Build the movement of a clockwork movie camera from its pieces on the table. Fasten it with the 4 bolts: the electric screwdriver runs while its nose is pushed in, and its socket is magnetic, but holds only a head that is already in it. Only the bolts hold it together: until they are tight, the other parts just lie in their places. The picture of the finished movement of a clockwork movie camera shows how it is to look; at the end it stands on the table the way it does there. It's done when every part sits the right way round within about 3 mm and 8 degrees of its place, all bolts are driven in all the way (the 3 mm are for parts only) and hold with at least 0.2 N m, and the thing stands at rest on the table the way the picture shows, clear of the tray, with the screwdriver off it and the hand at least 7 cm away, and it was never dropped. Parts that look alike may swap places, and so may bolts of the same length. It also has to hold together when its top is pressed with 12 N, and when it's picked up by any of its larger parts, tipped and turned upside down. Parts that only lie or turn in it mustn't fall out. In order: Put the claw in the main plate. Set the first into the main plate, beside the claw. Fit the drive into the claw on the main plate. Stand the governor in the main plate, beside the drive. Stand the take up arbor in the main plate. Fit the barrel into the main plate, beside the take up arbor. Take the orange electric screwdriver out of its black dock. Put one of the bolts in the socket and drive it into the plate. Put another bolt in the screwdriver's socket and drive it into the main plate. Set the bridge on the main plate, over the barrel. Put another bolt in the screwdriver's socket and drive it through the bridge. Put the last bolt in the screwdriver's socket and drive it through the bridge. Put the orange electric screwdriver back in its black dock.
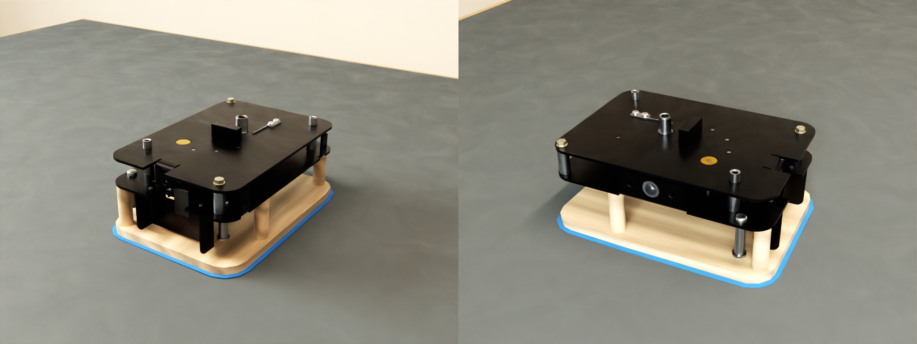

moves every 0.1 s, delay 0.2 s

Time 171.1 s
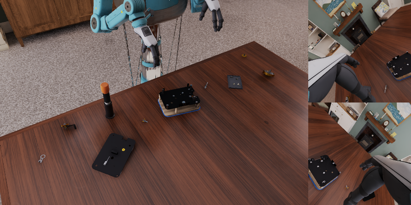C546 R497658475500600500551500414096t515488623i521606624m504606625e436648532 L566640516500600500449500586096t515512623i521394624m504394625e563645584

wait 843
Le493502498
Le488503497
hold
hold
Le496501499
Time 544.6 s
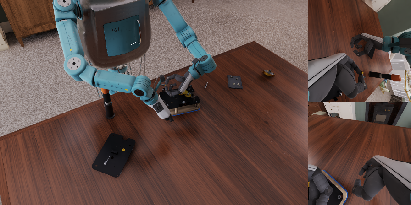C546 R518708438529577557545542421007t518531607i518562608m507544574e423656451 L513691463402513514499424565001t518466606i518443608m506456568e546673544

L493508506515497491500e506494498
L495509506513497488500
L497511506512497487500
L499512506511497486500
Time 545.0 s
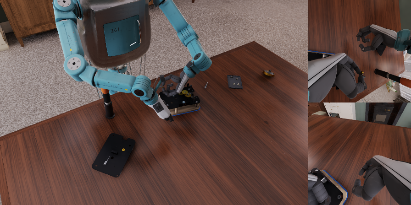C546 R518708438529577557545542421007t518531607i518562608m507544574e423656451 L510695465404524513485413546001t518466606i518443608m506456568e548671544

L500512506509498484500
L502512507507498484500
L504511506506498483500
L504510506506498483500
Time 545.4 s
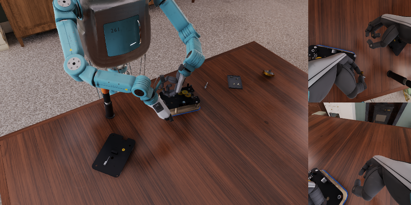C546 R518708438529577557545542421007t518531607i518562608m507544574e423656451 L510701468411543514463413533001t518466606i518443608m506456568e549669543

L504509505504499482500
L506509506503499482500
L508509506502499482500
L509508505501499482500
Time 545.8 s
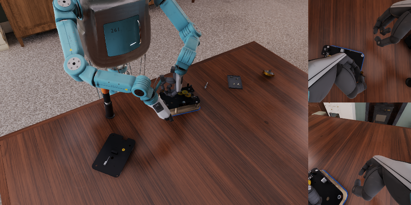C546 R518708438529577557545542421007t518531607i518562608m507544574e423656451 L513706471425564515441424526001t518466606i518443608m506456568e550667541

L509506504500500482500
L509506504499500482500
L510506505499500482500
L511504504498501482500
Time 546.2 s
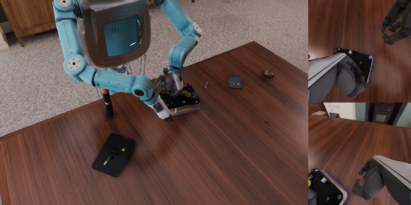C546 R518708438529577557545542421007t518531607i518562608m507544574e423656451 L518710473444582515422443525001t518466606i518443608m506456568e551666540

L510502503498502482500
L510501503497502482500
L511501503496502483500
L512501502496502483500e503495498
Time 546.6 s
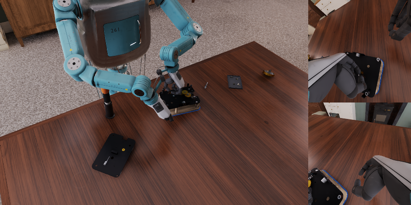C546 R518708438529577557545542421007t518531607i518562608m507544574e423656451 L524712474469594512410467528001t518466606i518443608m506456568e551665540

L512501501496502483500
L510504501497502484500
L508508501497502487500
L504512501498501493500i500502500
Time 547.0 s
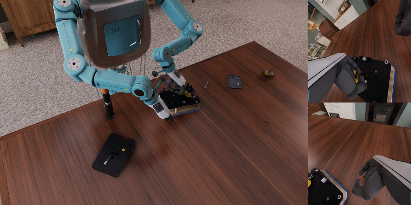C546 R518708438529577557545542421007t518531607i518562608m507544574e423656451 L530713475494600507406492532001t518466606i519444607m506456568e552663539

L501513501t500499500
L500508500i500502499
Lt500499500i500503499
hold
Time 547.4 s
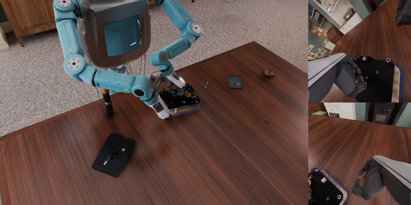C546 R518708438529577557545542421007t518531607i518562608m507544574e423656451 L531717475500600506406498533000t518465606i519444608m506456568e551665540

hold
Lt500498500
hold
hold
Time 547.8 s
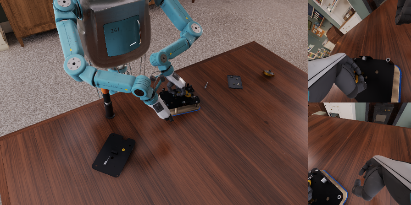C546 R518708438529577557545542421007t518531607i518562608m507544574e423656451 L531717475500600506406498533000t518465606i519445608m506456568e551665540

hold
Li500502499
Lt500499500
hold
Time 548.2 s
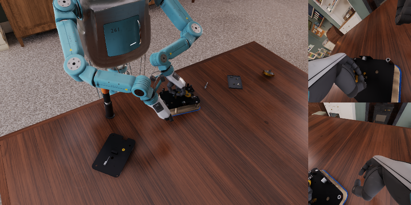C546 R518708438529577557545542421007t518531607i518562608m507544574e423656451 L531717475500600506406498533000t518463606i519447607m506456568e551665540

Li500501500
Lt500499500
Li500502500
hold
Lt500499500
Lt500498499
Li500501499
hold
Lt500499500
Li500501500
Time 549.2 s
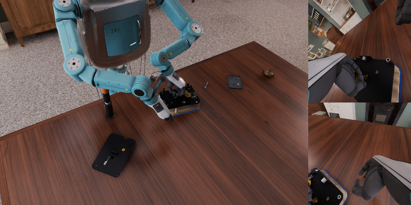C546 R518708438529577557545542421007t518531607i518562608m507544574e423656451 L531717475500600506406498533000t518461606i519449607m506456568e551665540

hold
hold
Li500502499
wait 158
L500500500500503500500t500501500i500498500m500500502
L500500500500507500500t500505501i499492501m500500504
L500500500499512500500t500508501i499489501m500500505
L500500500499515501500m500500505
L501500499499516501500i499494500m500500502
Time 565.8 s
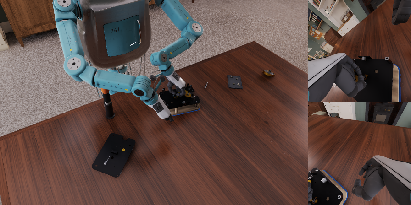C546 R518708438529577557545542421007t518531607i518562608m507544574e423656451 L531717475500600505410498543001t518465606i519442608m506457572e553664541

L501500499499516501500m500500501
L500500499499517501500
L500500499499517500500
L500500499499517500500
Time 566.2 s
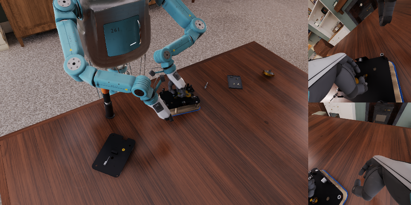C546 R518708438529577557545542421007t518531607i518562608m507544574e423656451 L531717475500600504423498564007t518469607i518437608m506457574e558662546

L500501500499517501500
L500501500499517501500
L501500500499516501500
L501500499499516501500
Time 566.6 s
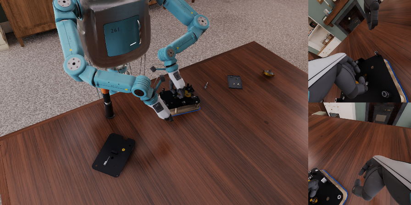C546 R518708438529577557545542421007t518531607i518562608m507544574e423656451 L531718474501600502442499581008t518469607i518437608m506457574e562660551

L500500499499517501500
L500500500499516501500
L501501500499514501500
L501503500499511501500
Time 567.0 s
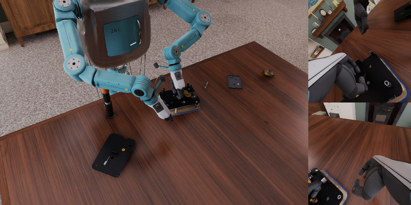C546 R518708438529577557545542421007t518531607i518562608m507544574e423656451 L531718474500600501463499593008t518469607i518437608m506457574e565658555

L501504499499507500500
L500506500
L499508500
L500506500
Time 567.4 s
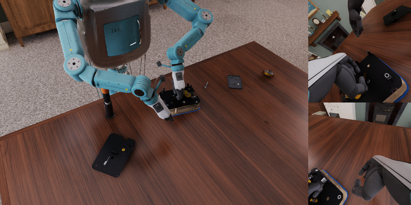C546 R518708438529577557545542421007t518531607i518562608m507544574e423656451 L531719474500600500474500597008t518469607i518437608m506457574e566657557

L500504500
hold
hold
hold
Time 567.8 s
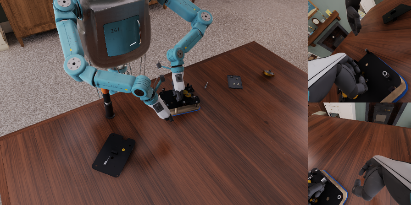C546 R518708438529577557545542421007t518531607i518562608m507544574e423656451 L531721474500600500474500597008t518469607i518437608m506457574e566658557

hold
Le474548522
hold
R499500501
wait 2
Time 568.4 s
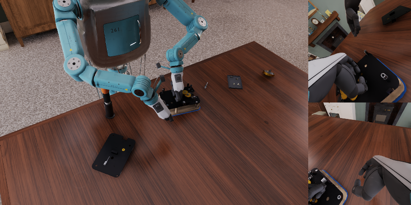C546 R518708438529577557545542421007t518531607i518562608m507544574e423656451 L531721474499600500474500597008t518469607i518437608m506457574e559670563

hold
L500500500
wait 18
Lt500497500i501503500
Lt500495500i501505500
hold
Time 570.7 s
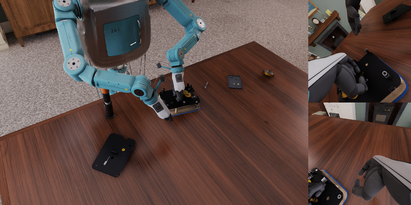C546 R518708438529577557545542421007t518531607i518562608m507544574e423656451 L531721474500600500474500597007t518469607i518437608m506457574e559670563

Li500505500
Li500505500
Lt499499500i500505500
Lt500498500i501505500
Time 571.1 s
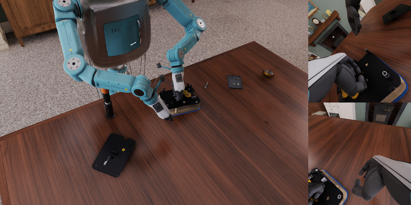C546 R518708438529577557545542421007t518531607i518562608m507544574e423656451 L531721474500600500474500597000t518464607i518443608m506457574e559670563

Lt500497500i501505500
Lt500497499
Lt500500499i500501499
Lt500498498i500502498m500500498
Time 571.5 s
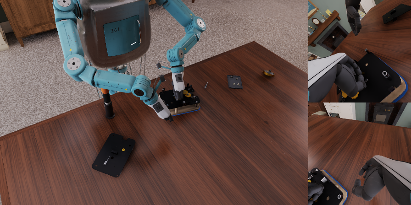C546 R518708438529577557545542421007t518531607i518562608m507544574e423656451 L531721474500600499474500597000t518463607i519447609m506457574e559670563

Lm500500497
Lt500497498i500503498m500500497
Lm500500497
Lm500500497
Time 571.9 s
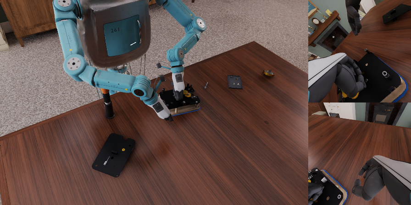C546 R518708438529577557545542421007t518531607i518562608m507544574e423656451 L531721474500600500474500597000t517463607i519447608m506457571e559670563

hold
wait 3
Lt501497499
hold
hold
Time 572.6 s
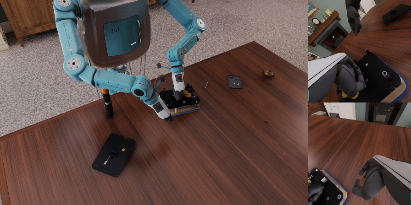C546 R518708438529577557545542421007t518531607i518562608m507544574e423656451 L531721474500600500474500597000t517463606i519447608m507456568e559670563

hold
Lt500497499
hold
hold
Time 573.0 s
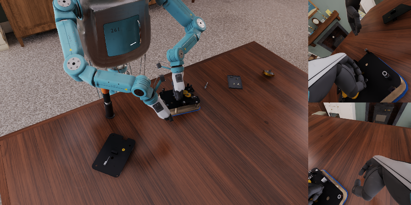C546 R518708438529577557545542421007t518531607i518562608m507544574e423656451 L531721474500600500474500597000t518463607i519447608m507456568e559670563

hold
hold
hold
hold
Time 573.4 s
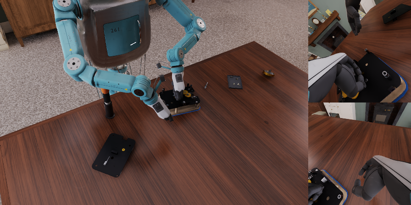C546 R518708438529577557545542421007t518531607i518562608m507544574e423656451 L531721474500600500474500597000t518463607i519447608m507456568e559670563

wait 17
L500500500500499500500
L500500500500496500500
L500500500500492500500
L500500500500488500500
L500500500500486500500
L500500500500484500500
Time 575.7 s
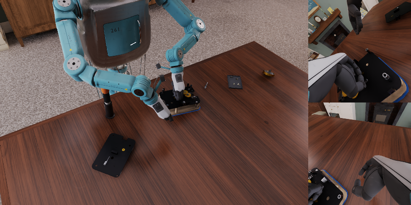C546 R518708438529577557545542421007t518531607i518562608m507544574e423656451 L531721474500600500466500594000t517463607i519447608m507456568e557672562

L500500501500484500500
L500500501500484500500
L499500500500484499500
L499500500500484499500
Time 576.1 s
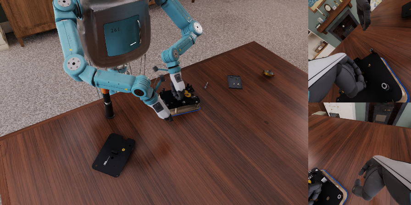C546 R518708438529577557545542421007t518531607i518562608m507544574e423656451 L531721474499600499445500583000t517463607i519447608m507456568e553676559

L500500501500484500500e490504490
L500500501500484500500
L500500501501484499500
L499501501501485500500
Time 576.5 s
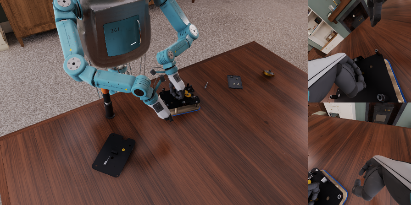C546 R518708438529577557545542421007t518531607i518562608m507544574e423656451 L531721474500600499426500567000t517463607i519447608m507456568e548678556

L500500500500485500500
L500500501500484500500
L499500501500484500500
L499500500500484499500
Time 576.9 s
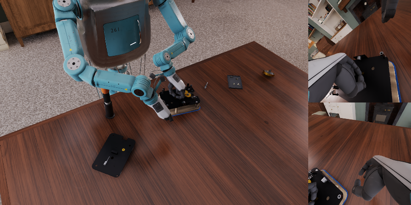C546 R518708438529577557545542421007t518531607i518562608m507544574e423656451 L531721474500600499412500548000t517463607i519447608m507456568e543680552

L500500500500484499500
L500500500500485500500
L500500500500488500500
L500500500500491500500e495499492
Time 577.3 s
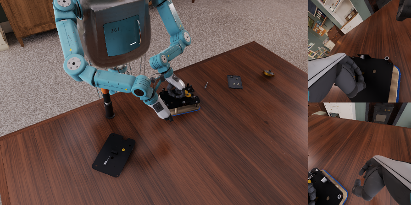C546 R518708438529577557545542421007t518531607i518562608m507544574e423656451 L531721475500600499403500526000t517463607i519447608m507457568e537682547

L499500500500494500500
hold
L500500500
hold
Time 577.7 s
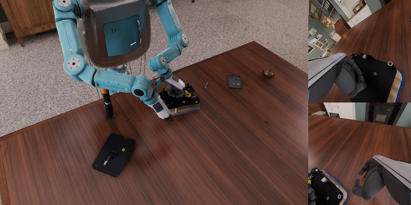C546 R518708438529577557545542421007t518531607i518562608m507544574e423656451 L531721475500600499401500514000t517463607i519447608m507457568e535682545

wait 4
Lt500498499i500502499
Lt500499500i500501500
Lt500501500i500499500
Lt500502500i500498500
Lt500503500i500497500
Lt500504500i499494500m500500501
Lt500506501i499492500m500500502
